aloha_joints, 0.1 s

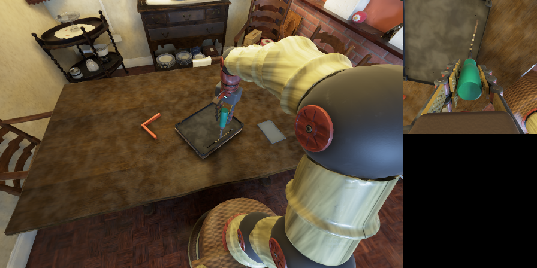R joints 4 -8 26 100 0 61 44, 498 -35 962, 1 -1 -100, -74 -67 0, 34. Torso joints 46. Base. Camera 46 175 1527, 56 -13 -82, -22 -97 0
[0.073, -0.138, 0.447, 1.753, -0.004, 1.063, 0.767, 0.25, 0.046, 0.000, 0.000, 0.000]

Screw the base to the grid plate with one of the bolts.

[0.073, -0.140, 0.442, 1.749, -0.004, 1.073, 0.767, 0.00, 0.046, 0.000, 0.000, 0.000]
